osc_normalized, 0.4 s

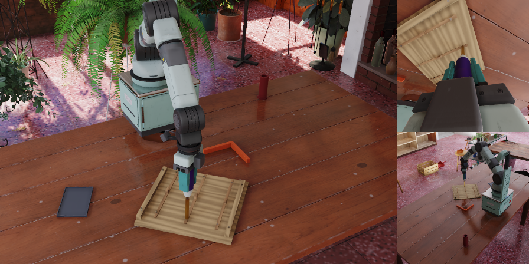R 540 -158 156, 0 -1 -100, 56 -83 1, 35. Camera 1553 -698 1068, -73 42 -54, 48 88 2

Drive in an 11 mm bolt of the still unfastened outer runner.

[-0.001, 0.000, -0.026, 0.000, 0.000, 0.000, 0.46]
